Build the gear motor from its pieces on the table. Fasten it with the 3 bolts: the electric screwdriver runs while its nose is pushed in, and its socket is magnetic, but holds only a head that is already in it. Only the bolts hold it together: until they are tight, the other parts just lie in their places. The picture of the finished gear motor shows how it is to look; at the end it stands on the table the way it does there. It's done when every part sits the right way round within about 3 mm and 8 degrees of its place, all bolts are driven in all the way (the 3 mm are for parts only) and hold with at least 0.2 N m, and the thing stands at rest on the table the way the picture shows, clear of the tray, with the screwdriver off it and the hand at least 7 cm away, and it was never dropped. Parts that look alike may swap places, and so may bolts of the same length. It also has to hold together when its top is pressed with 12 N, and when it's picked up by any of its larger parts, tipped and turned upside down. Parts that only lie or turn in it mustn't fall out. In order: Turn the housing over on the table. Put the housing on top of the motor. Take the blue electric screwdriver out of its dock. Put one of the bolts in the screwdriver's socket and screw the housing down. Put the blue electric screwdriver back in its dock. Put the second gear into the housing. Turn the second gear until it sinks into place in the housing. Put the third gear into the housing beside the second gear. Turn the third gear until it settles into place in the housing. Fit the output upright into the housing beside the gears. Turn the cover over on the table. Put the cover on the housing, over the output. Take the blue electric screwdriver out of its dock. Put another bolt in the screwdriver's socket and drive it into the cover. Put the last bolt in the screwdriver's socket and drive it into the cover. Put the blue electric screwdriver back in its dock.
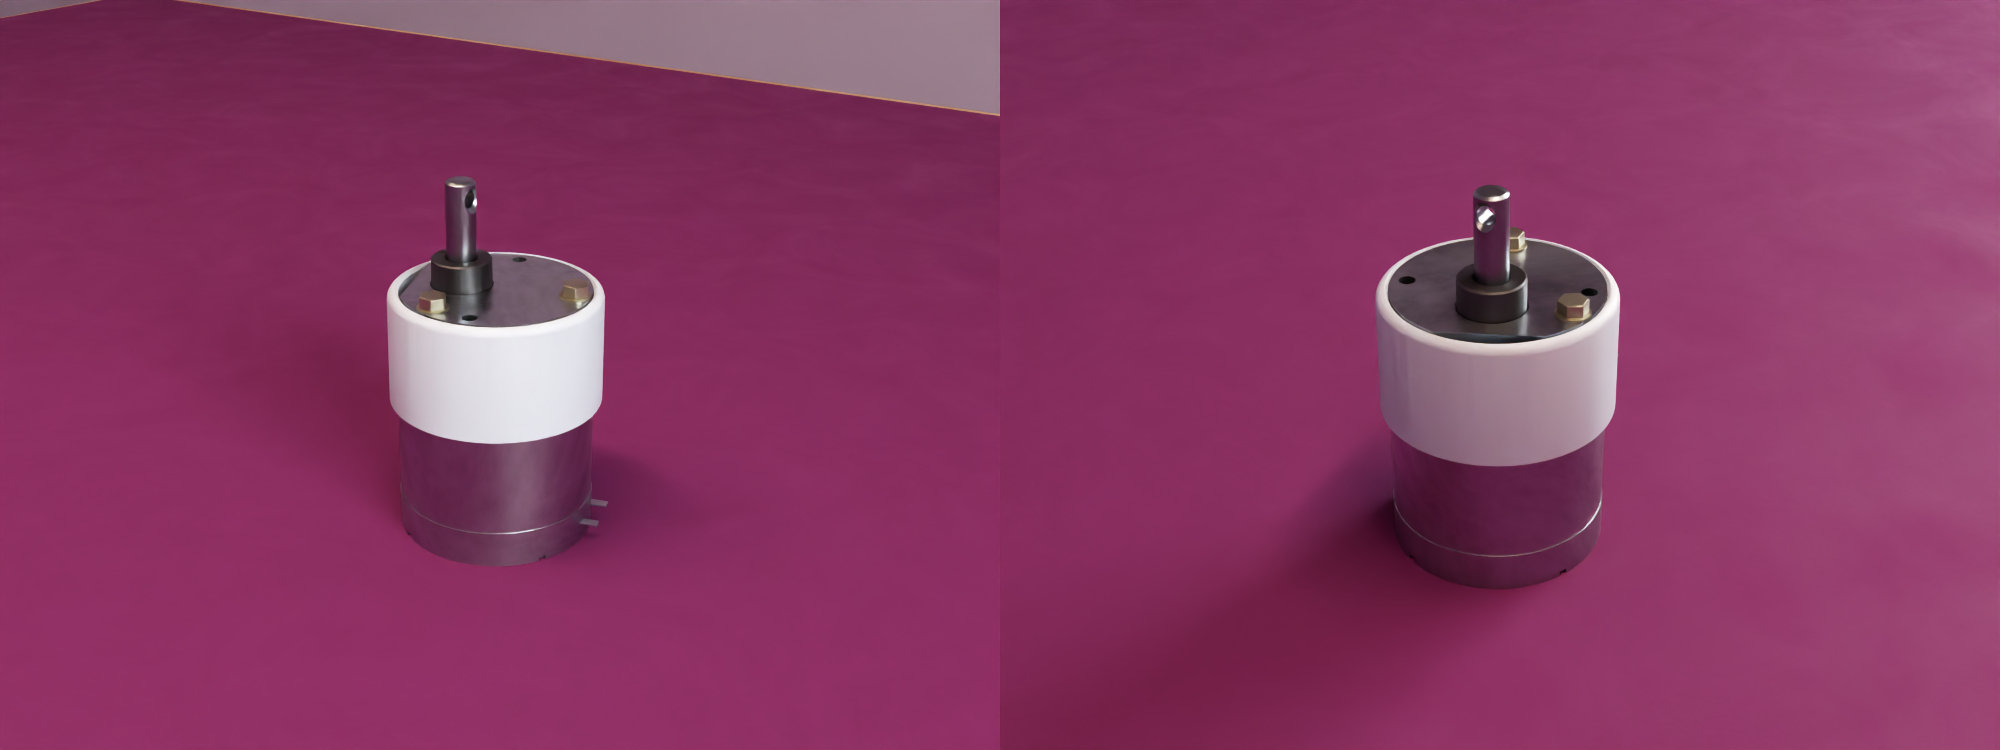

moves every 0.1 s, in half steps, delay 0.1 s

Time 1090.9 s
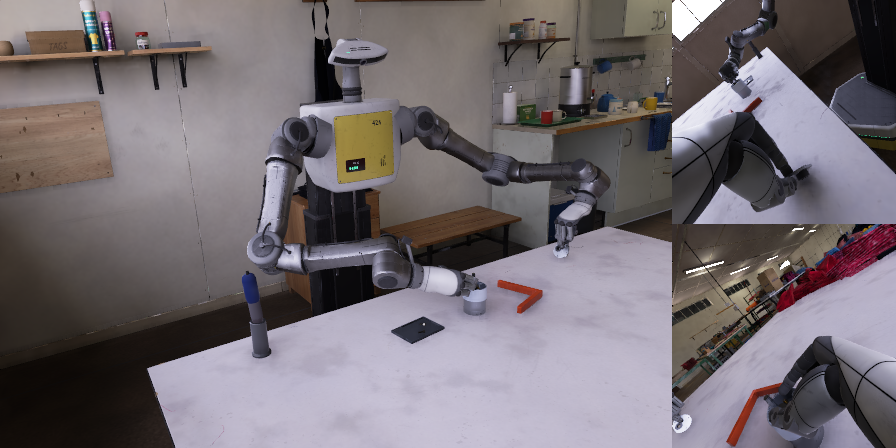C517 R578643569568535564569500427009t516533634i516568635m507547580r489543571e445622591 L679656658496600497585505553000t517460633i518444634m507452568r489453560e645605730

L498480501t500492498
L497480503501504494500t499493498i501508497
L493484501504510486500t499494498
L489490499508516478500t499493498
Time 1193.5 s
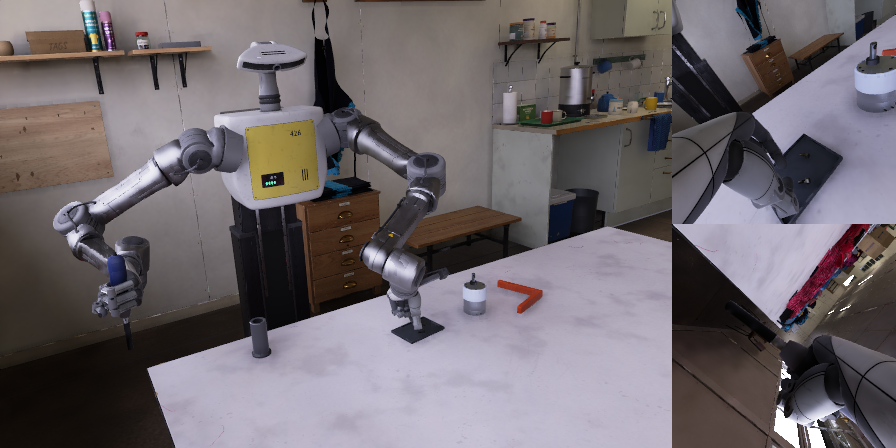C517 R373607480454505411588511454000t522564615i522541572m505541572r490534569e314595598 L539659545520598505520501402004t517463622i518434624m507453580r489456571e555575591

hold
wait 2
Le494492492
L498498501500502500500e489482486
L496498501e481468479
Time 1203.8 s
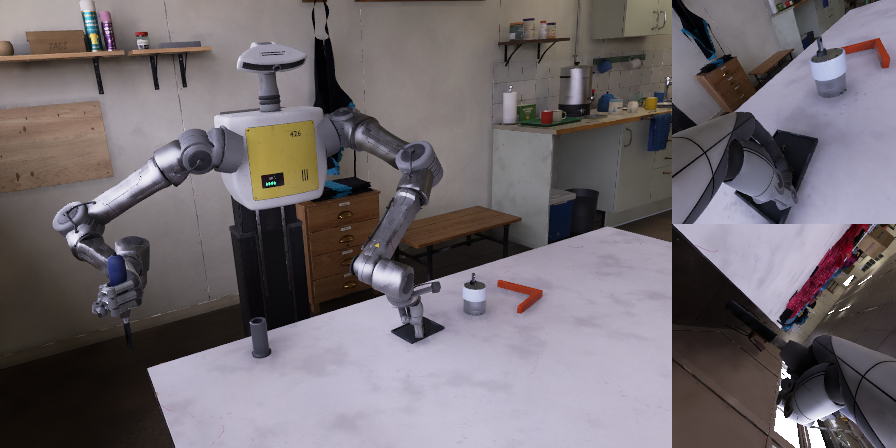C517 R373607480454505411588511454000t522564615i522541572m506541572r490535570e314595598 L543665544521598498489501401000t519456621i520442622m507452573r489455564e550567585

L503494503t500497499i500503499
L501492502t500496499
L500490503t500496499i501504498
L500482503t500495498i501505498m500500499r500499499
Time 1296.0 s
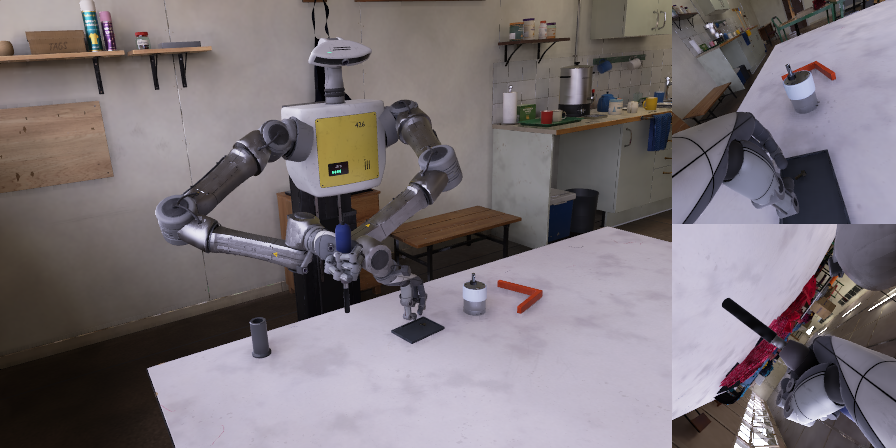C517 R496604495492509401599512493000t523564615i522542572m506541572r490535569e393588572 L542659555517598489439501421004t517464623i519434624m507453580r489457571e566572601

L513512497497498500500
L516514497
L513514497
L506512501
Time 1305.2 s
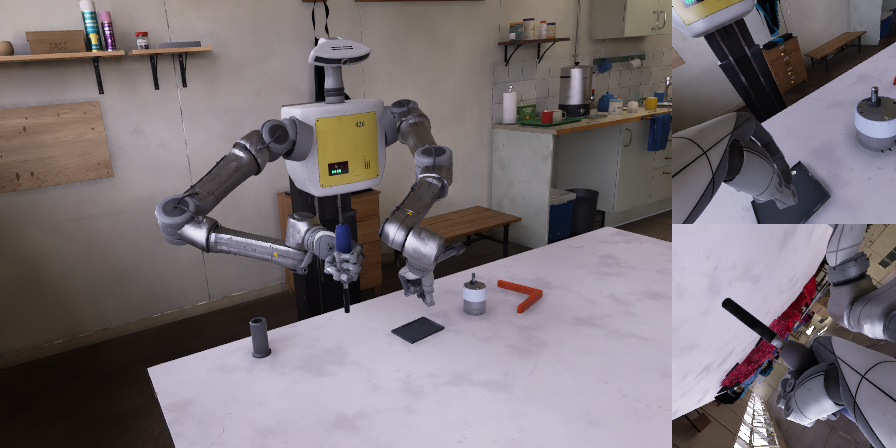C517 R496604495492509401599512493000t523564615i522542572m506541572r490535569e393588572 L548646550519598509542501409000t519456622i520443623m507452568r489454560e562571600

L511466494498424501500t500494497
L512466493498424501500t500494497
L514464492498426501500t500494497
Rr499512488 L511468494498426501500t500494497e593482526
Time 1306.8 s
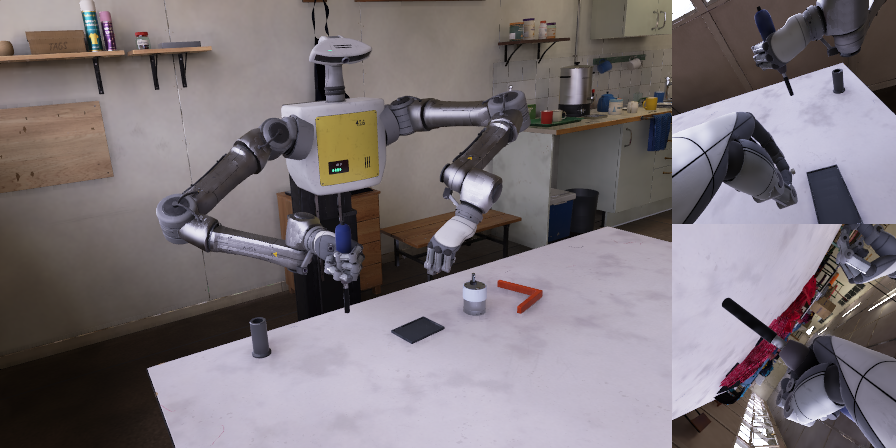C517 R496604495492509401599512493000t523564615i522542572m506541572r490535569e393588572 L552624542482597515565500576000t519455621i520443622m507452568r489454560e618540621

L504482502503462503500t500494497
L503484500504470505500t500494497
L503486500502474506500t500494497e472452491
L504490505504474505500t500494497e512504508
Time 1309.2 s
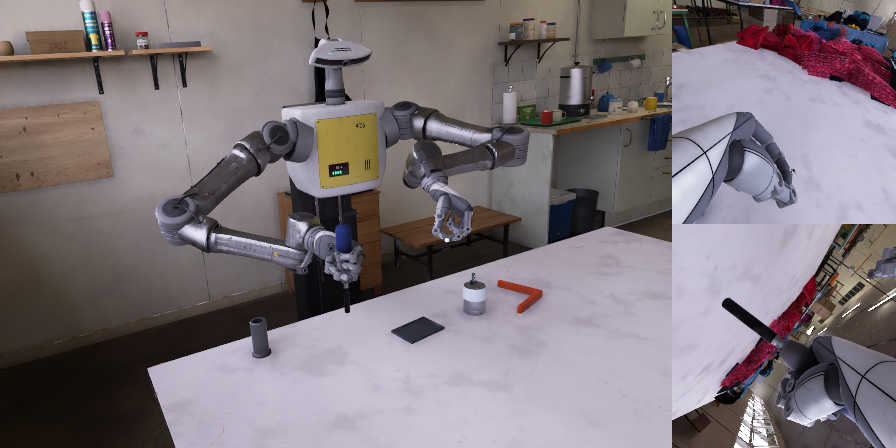C517 R496604495492509401599512493000t523564615i522542572m506541572r490535569e393588571 L557601534465574443407479530000t519455622i520443623m507452568r489454560e621564625

Lt501492496
Lt501492496
L498502501498502501500t501492496
L496512498497508503500t501492496e500528510
L492526493494518505500t501492496e502554519
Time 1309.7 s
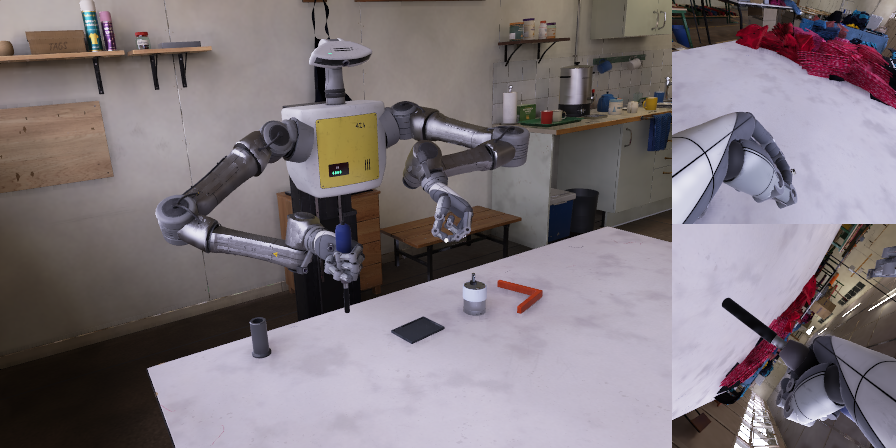C517 R496604495492509401599512493000t523564615i522542572m506541572r490535569e393588571 L557601534464573443407478531000t519455622i520443623m507452568r489454560e621565625

L488538489492526509500t501492496e504574530
L486548486489536512500t501492496e504592540
L483550483487544516500t501492496e501604553
L488554482487550518500t501492496e492610557
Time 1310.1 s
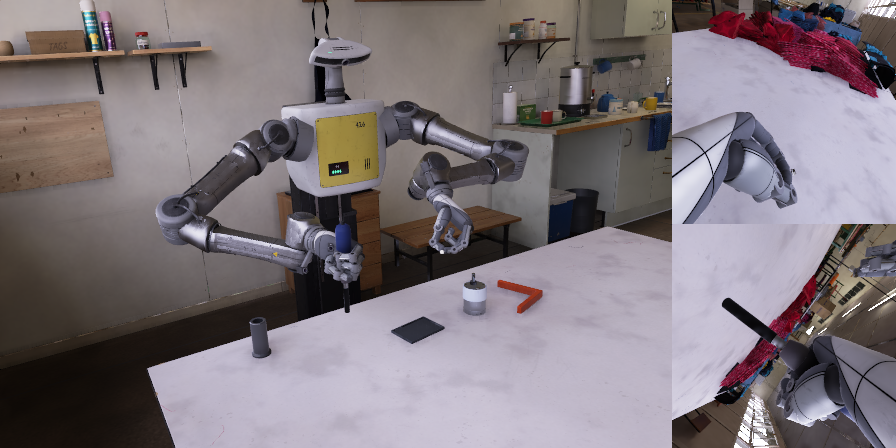C517 R496604495492509401599512493000t523564615i522542572m506541572r490535569e393588572 L554608531450569447415475547000t519455622i520443623m507452568r489454560e622578631

L498546481486550521500t501492496e485600555
L508540481486546521500t501492496e481582543
L518532481489538522500t501492496e480562529
L528528480491530520500t501492496e481544518
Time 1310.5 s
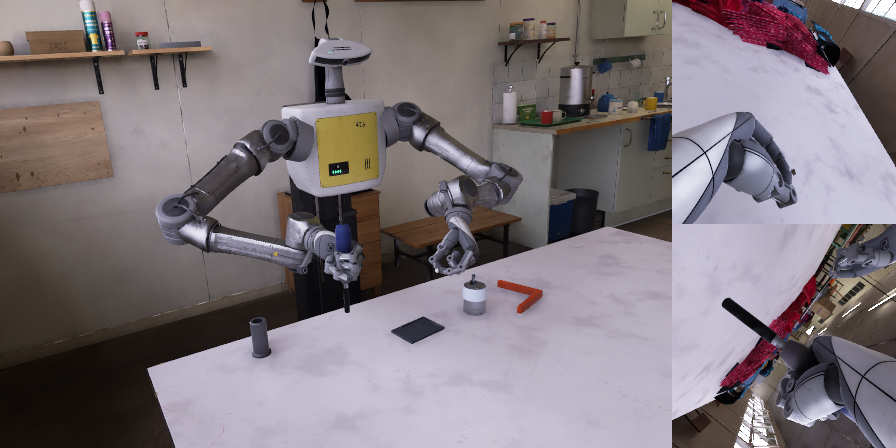C517 R496604496492509401599512493000t523564615i522542572m506541572r490535569e393588572 L552618528426557464440470575000t519455622i520443623m507452568r489454560e619597641

L539524481492522519500t501493496e483530511
L544522485494514518500t501493497e485522507
L550522488495506517500e488518504
L547520491496500514500
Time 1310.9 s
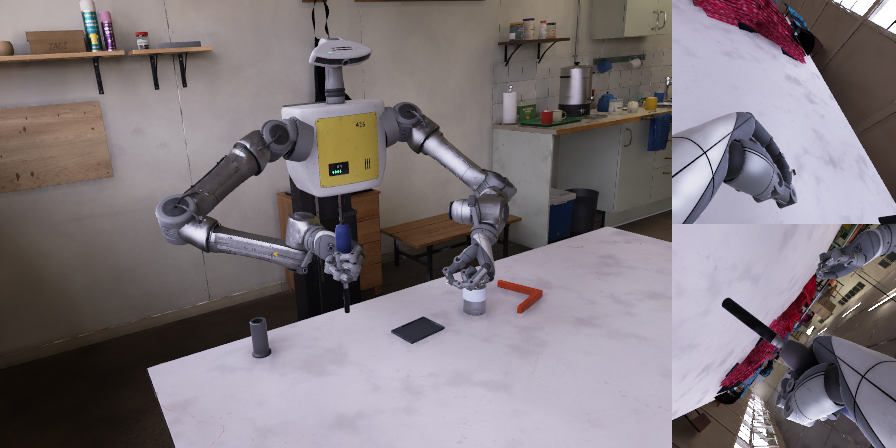C517 R496604495492509401599512493000t523564615i522542572m506541572r490535569e393588572 L558623524414545476459467585000t519455621i520443623m507452568r489454560e616604644

L535514495e494510502
L517504499498498504500
hold
Rm500508489 L500498503500500500500
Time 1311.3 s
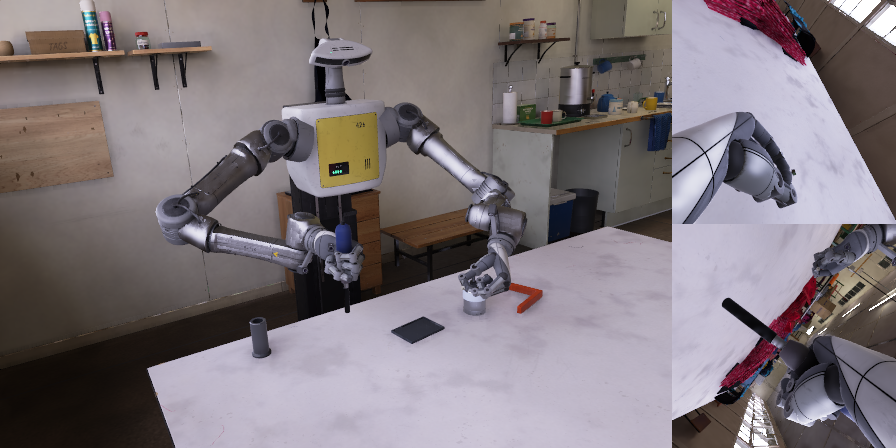C517 R496604495492509401599512493000t523564615i522542572m506541572r490535569e393588572 L565627522411538475461466586000t519455622i520443623m507452568r489454560e615606645

hold
hold
hold
hold
R507496502503500497500
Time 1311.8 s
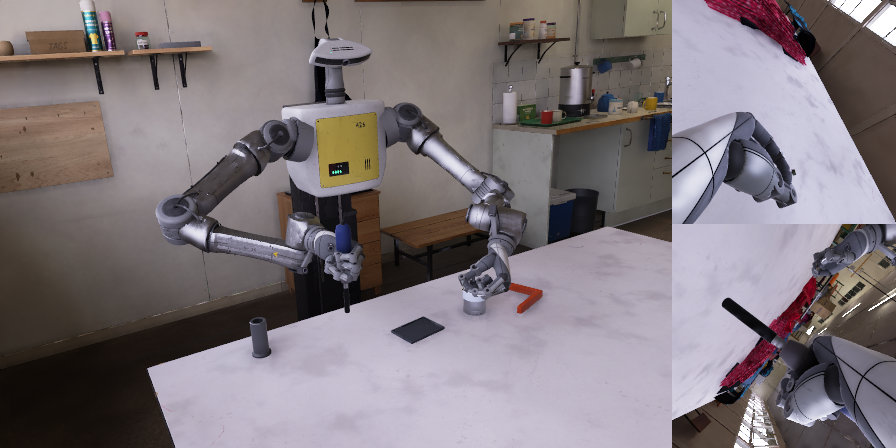C517 R496604495492509401599512493000t523564615i522542572m506541571r490535569e393588572 L565627522411539475461466586000t519455622i520443623m507452568r489454560e615606645

R516494500507500497500
R532492495514502492500
R548490492519502485500m500508490
R565490489527502479500
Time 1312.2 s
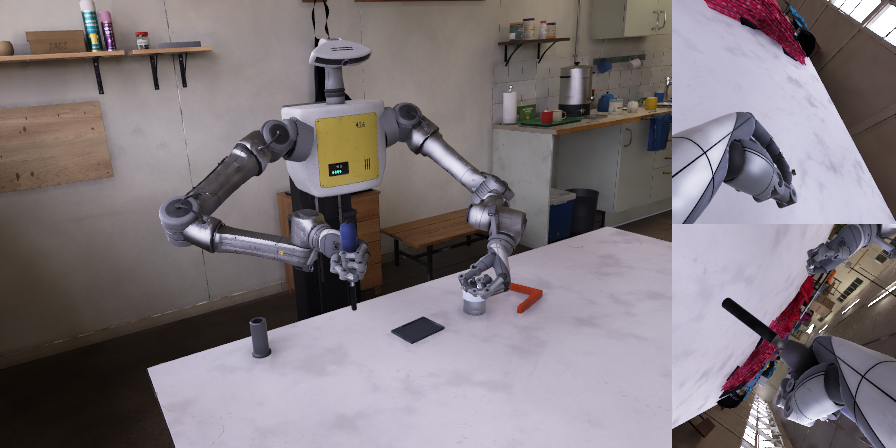C517 R501604494492515401599508493000t523564615i522542572m506541571r490535569e395589570 L565627522411539475461466586000t519455622i520443623m507452568r489454560e615606645

R580488485533502474500
R590488484533504471500r498512490
R591490486533504468500
R587490487531502468500
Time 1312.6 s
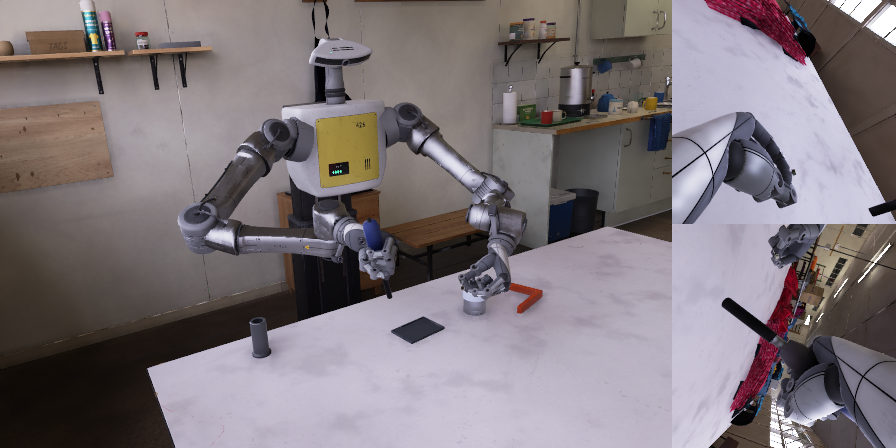C517 R517604490494537407599491490000t523564615i522542572m506541571r490535569e409592563 L565627522411539475461466586000t519455622i520443623m507452568r489454560e615606645

R577488487527502470500e573516480
R568490489524502473500r499512489
R558492489520502474500
R548492492515502477500
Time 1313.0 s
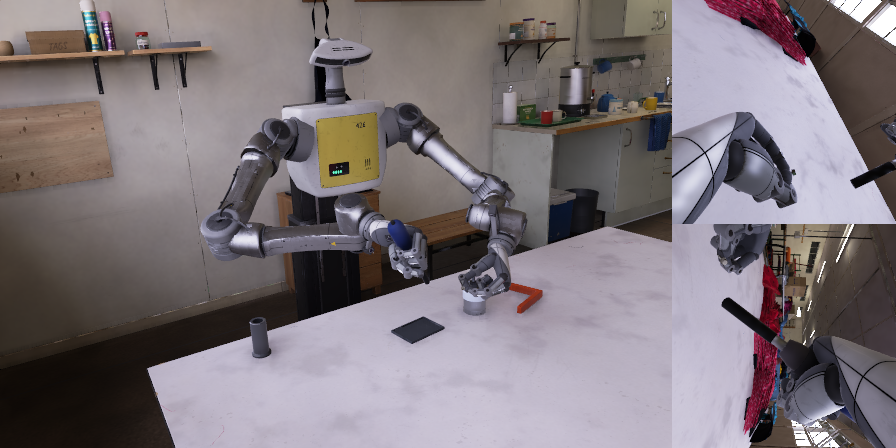C517 R533604487502554416595473485000t523564615i522542572m506541572r490535569e424596559 L565627522411539475461466586000t519455622i520443623m507452568r489454560e615607645

R540496496512502483500e542510497
R534500501508500488500
R529508507505500491500
R525516516
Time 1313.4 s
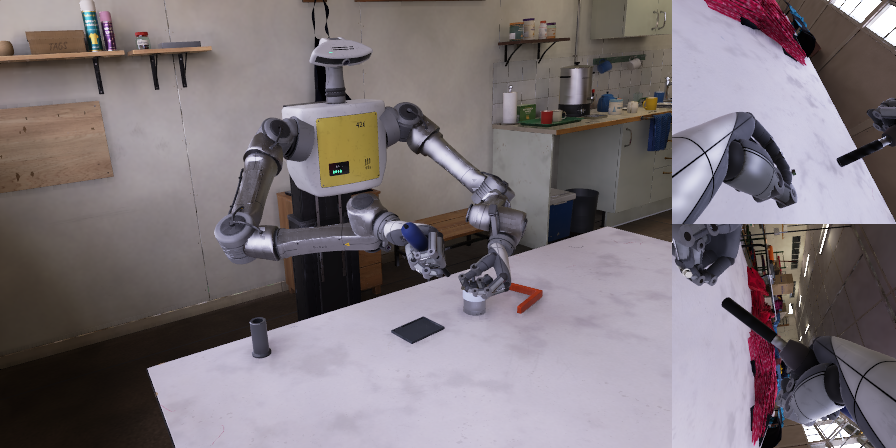C517 R541604486508560420592464482000t523564615i522542572m506541572r490535569e432599559 L565627522411539475461466586000t519455622i520443623m507452568r489454560e615606645

R523520520
R518520519
R517518517
R511512514
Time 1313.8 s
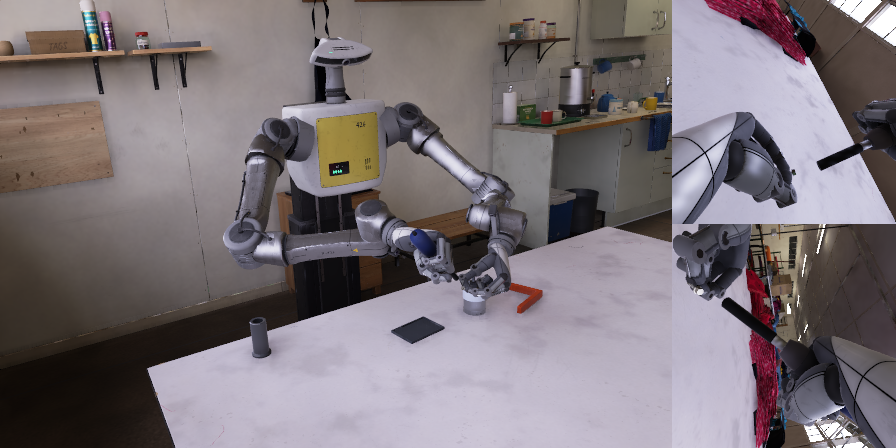C517 R546609489508560420591463482000t523564615i522542572m506541571r490535569e437604561 L565627522411538475461466586000t519455622i520443623m507452568r489454560e615606645

R509508511
R503504507
Ri501505490
R500496503
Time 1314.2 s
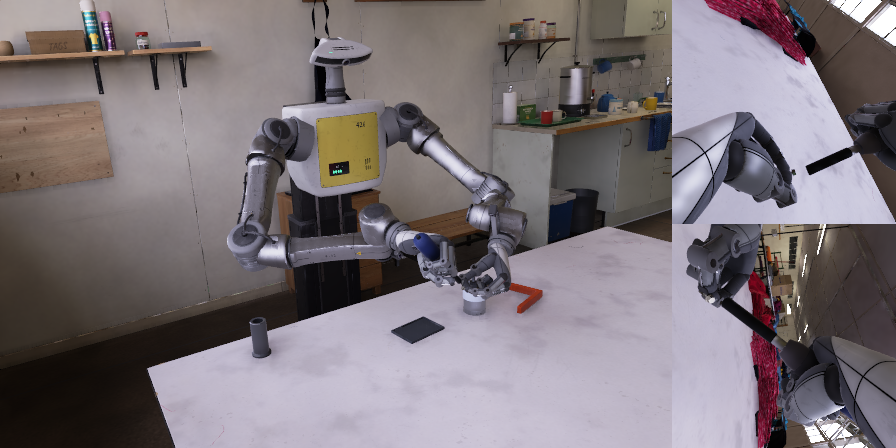C517 R548611491508560420591463482000t523564615i522542572m506541571r490535569e439606562 L565627522411538475461466586000t519455622i520443623m507452568r489454560e615606645

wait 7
Rr499511488
hold
hold
hold
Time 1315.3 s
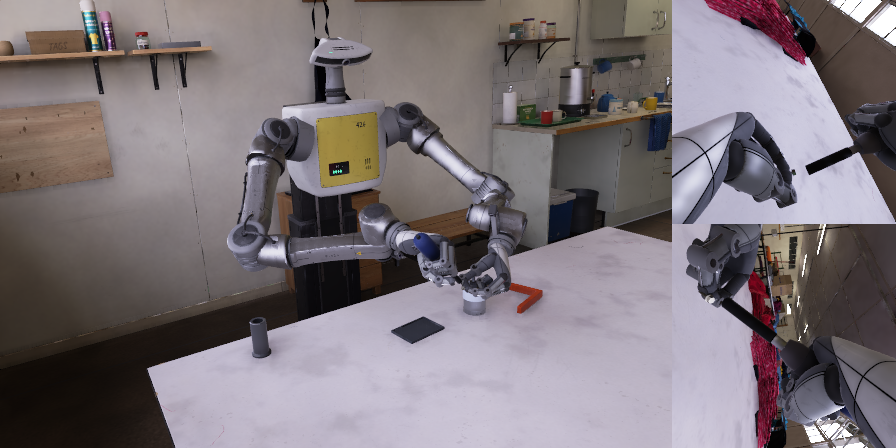C517 R548611491508560420591463482000t523564615i522542572m506541571r490534569e439606562 L565627522411538475461466586000t519455622i520443623m507452568r489454560e615606645

Ri500505490
hold
Rm499508490
hold
hold
hold
Rm500508490r498512489
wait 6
Rr499512490
hold
hold
hold
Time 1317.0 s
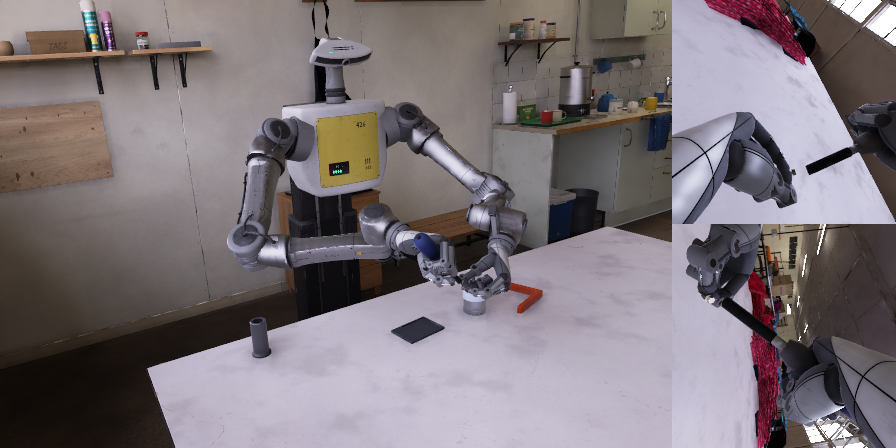C517 R548611491508560420591463482000t523564615i522542572m506541571r490535569e439606562 L565627522411538475461466586000t519455622i520443623m507452568r489454560e615606645

Rr499512489
hold
Rm500508490
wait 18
R498500504500502497500
R497504505499504496500
R497510505496506495500
R498512507496506495500
R499510508m501508490
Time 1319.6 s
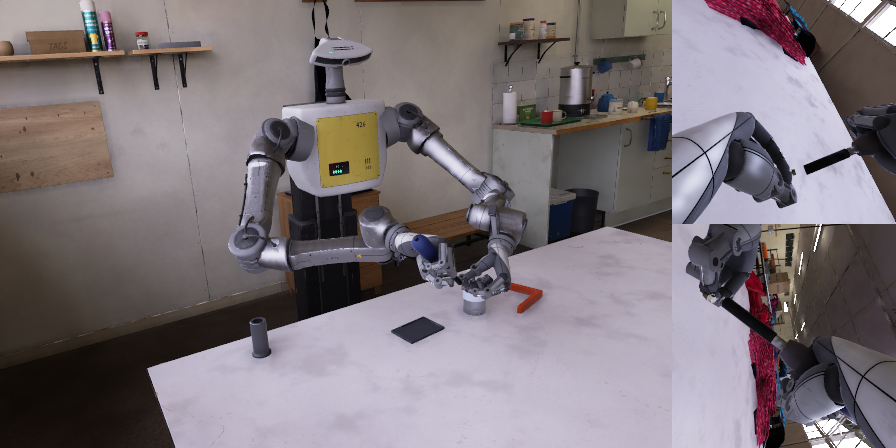C517 R547612491508558419589460480000t523564615i522542572m506541571r490535569e439609564 L565627522411538475461466586000t519455622i520443623m507452568r489454560e615606645

R501504507499502498500r498511488 L500496503
R502500506500502500500
R501500504
R501498504i501505490m500508491
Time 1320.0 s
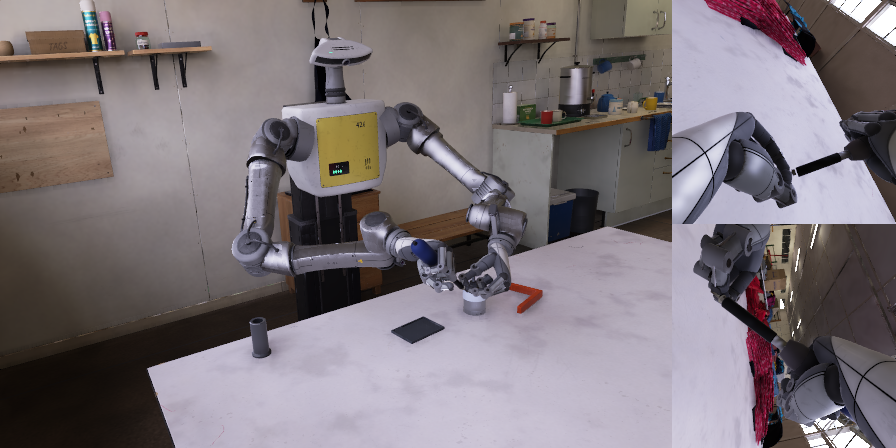C517 R547614492507557418588458479000t523564615i522542572m506541571r490534569e440612567 L565627522411538475461466586000t519455622i520443623m507452568r489454560e615606645

Rr499512489
R500498503
hold
hold
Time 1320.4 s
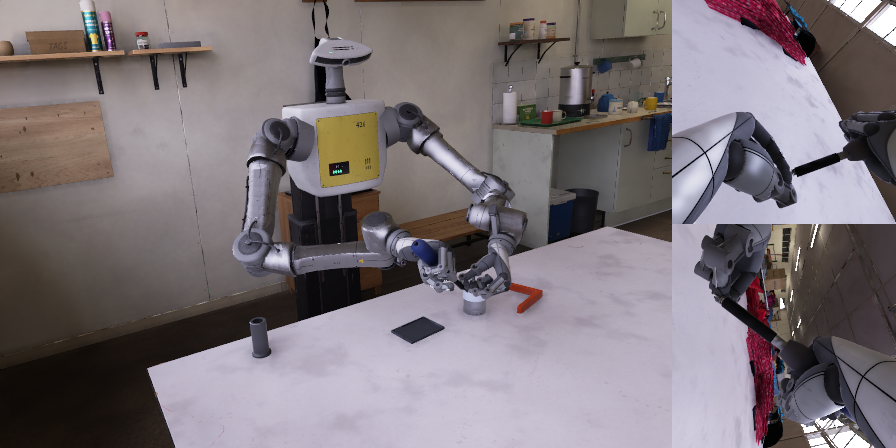C517 R548615492507557418588459478000t523564615i522542572m506542572r490534569e441612567 L565627522411539475461466586000t519455622i520443623m507452568r489454560e615606645

R501498502m499508490
R501496502
hold
R501494504
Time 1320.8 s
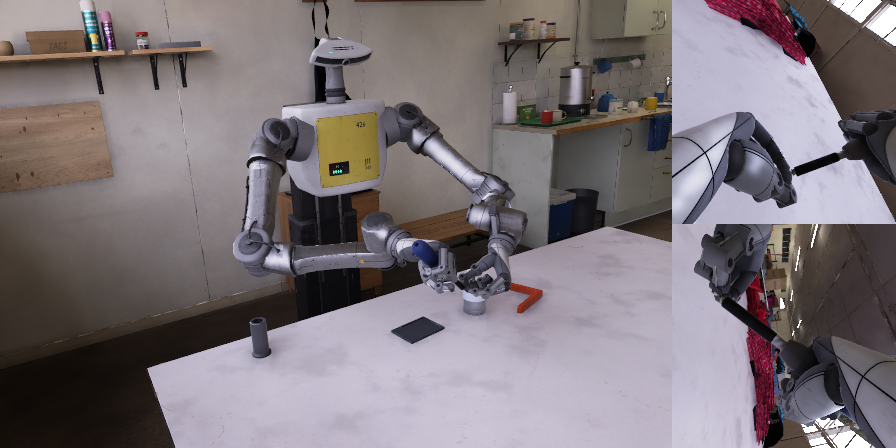C517 R548615492507558419588459478000t523564615i522542572m506542572r490534569e441612567 L565627522411538475461466586000t519455622i520443623m507452568r489454560e615606645

hold
R499494506
R499496506
R498498504
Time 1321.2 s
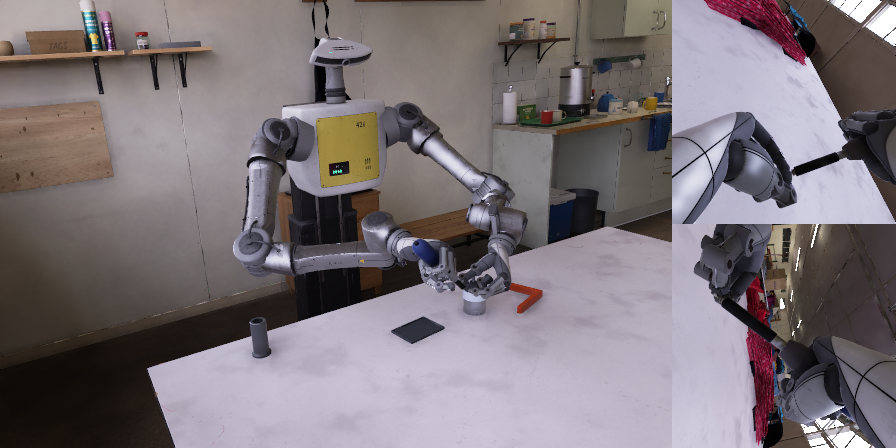C517 R548614492507557418588459478000t523564615i522542572m506542572r490534569e441612567 L565627522411538475461466586000t519455622i520443623m507452568r489454560e615606645

R498498504
R498498504i500505490
R500498503m500508490
hold
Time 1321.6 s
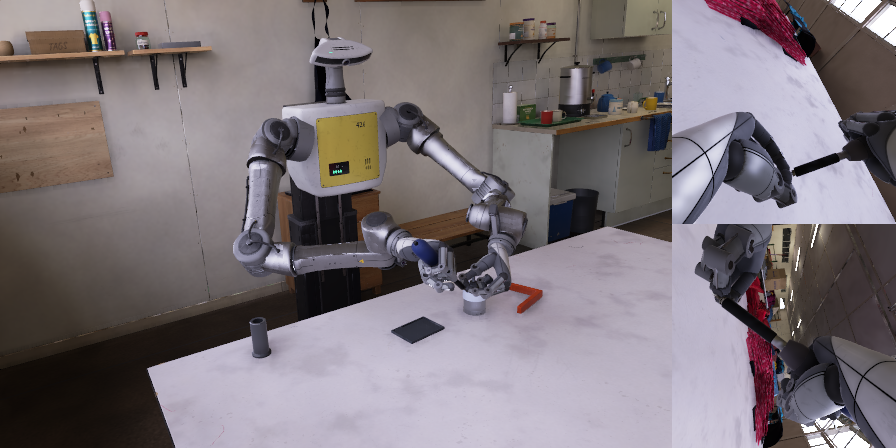C517 R548615492507557418588459478000t523564615i522542572m506542572r490534569e441612567 L565627522411538475461466586000t519455622i520443623m507452568r489454560e615606645

R500498500
R500496500r498512490
R501496502
R503494503
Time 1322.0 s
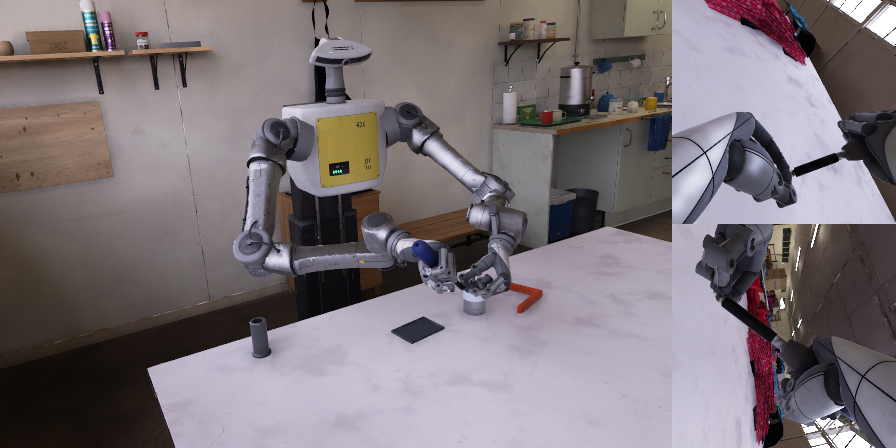C517 R548615492507557418588459478000t523564615i522542572m506542572r490535569e441612567 L565627522411538475461466586000t519455622i520443623m507452568r489454560e615606645

Rr499512489
R501494507
hold
R498496507
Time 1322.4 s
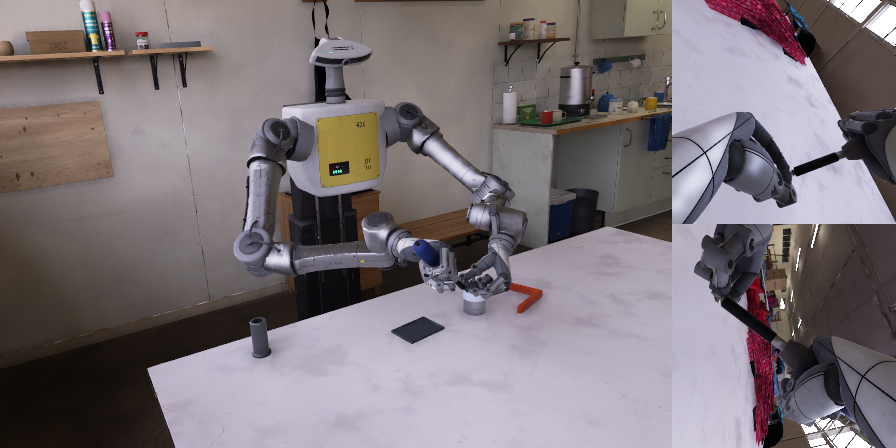C517 R548615492507557418589459479000t523564615i522542572m506542572r490535569e441612567 L565627522411538475461466586000t519455621i520443623m507452568r489454560e615606645

R497498505
hold
R498500501
hold
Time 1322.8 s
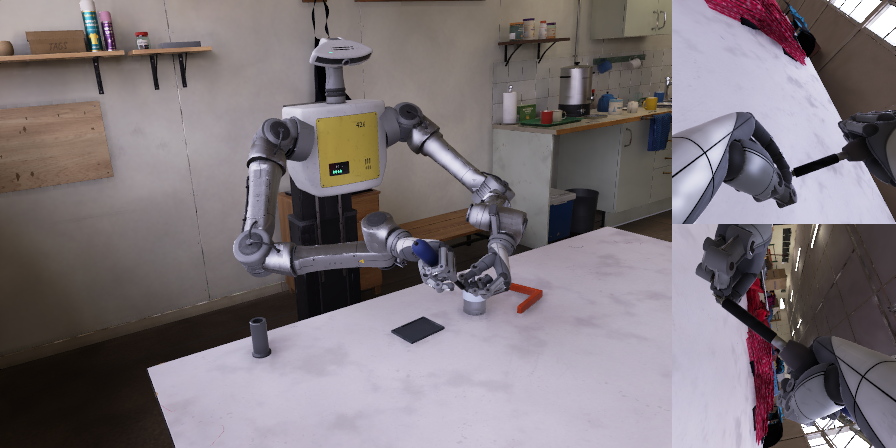C517 R548615492507557418588459478000t523564615i522542572m506542572r490535569e441613567 L565627522411538475461466586000t519455621i520443623m507452568r489454560e615606645

R498498501504504502500
R497498505511510507500
R493500508514516512500
R492500509517520515500
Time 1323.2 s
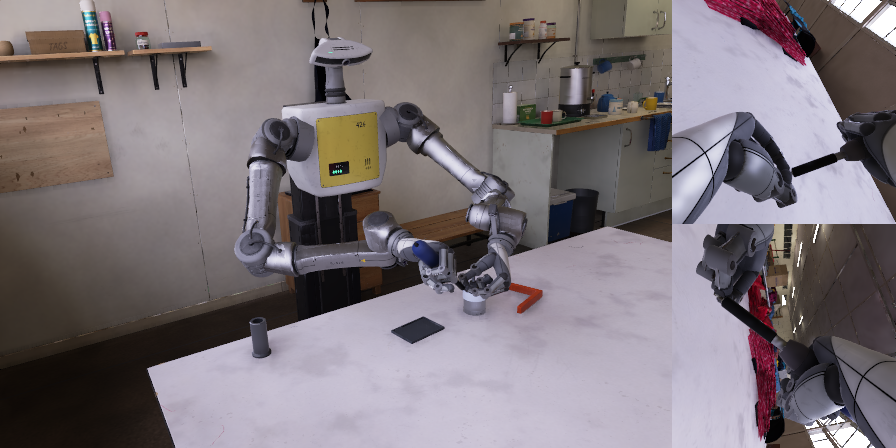C517 R547616492503560420588461474000t523564615i522542572m506542572r490535569e442612567 L565627522411538475461466586000t519455622i520443623m507452568r489454560e615606645

R492500509518522513500e535482482
R490500510518522513500
R489498512517520515500
R490496513517520515500
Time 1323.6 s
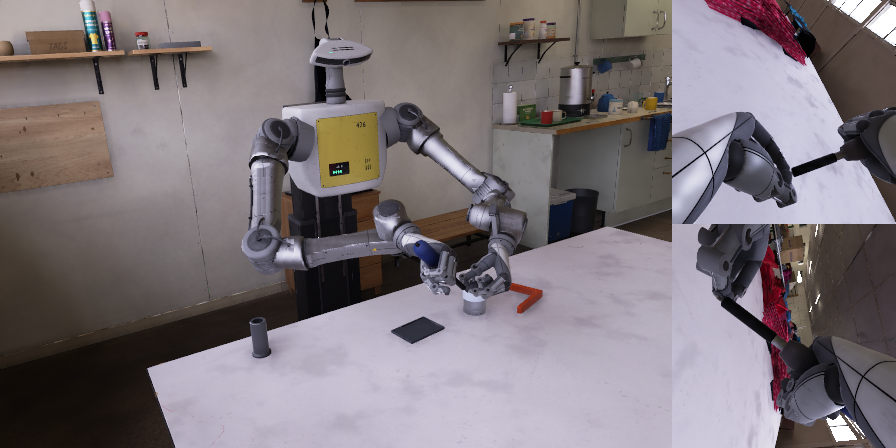C517 R545617494486568428587473458000t523564615i522542572m506542572r490535569e448609564 L565627522411538475461466586000t519455622i520443623m507452568r489454560e615606645

R490498513518522513500
R490500513518522513500m501507490
R492498512518520513500
R493498513517520515500
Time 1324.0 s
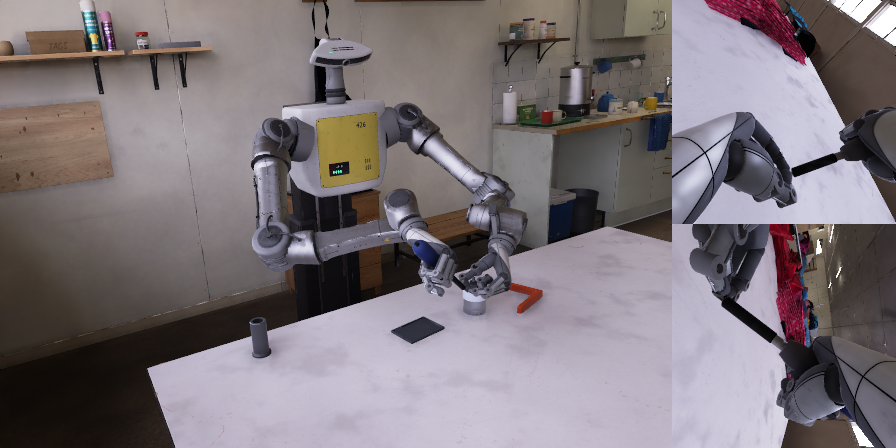C517 R542618496469573439581487443000t523564615i522542572m506542572r490535569e455607562 L565627522411538475461466586000t519455622i520443623m507452568r489454560e615606645

R493496513517522515500
R491496515518522513500
R493494513518520513500m500507490
R493494513517520515500r499511488
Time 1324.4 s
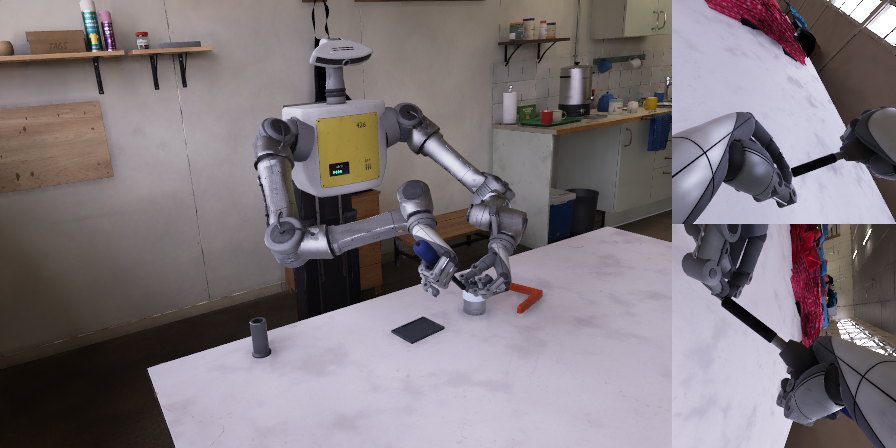C517 R539619499454576454573502431000t523564615i522542572m506542572r490535569e464605562 L565627522411538475461466586000t519455621i520443623m507452568r489454560e615606645

R494494512514518512500
R498496510
Rm499507490
hold
